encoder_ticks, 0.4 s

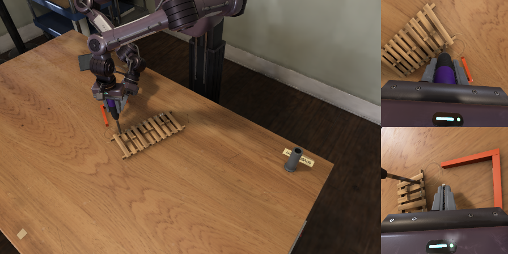R joints 57 42 -113 114 12 -65 -49, 450 -79 60, 70 9 -70, -36 -82 -46, 2. L joints 104 1 -124 72 -62 23 13, 541 5 169, 0 0 -100, 51 -86 0, 31. Torso joints 762. Base. Camera 994 727 964, -53 -40 -75, -61 79 1
2701,2530,764,3344,2180,1308,1487,2,3229,2063,642,2866,1344,2307,2195,31,762,0,0,2048

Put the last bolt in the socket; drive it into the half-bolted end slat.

2789,2330,664,3216,2168,1261,1342,0,3227,2064,641,2868,1347,2303,2196,0,762,0,0,2048
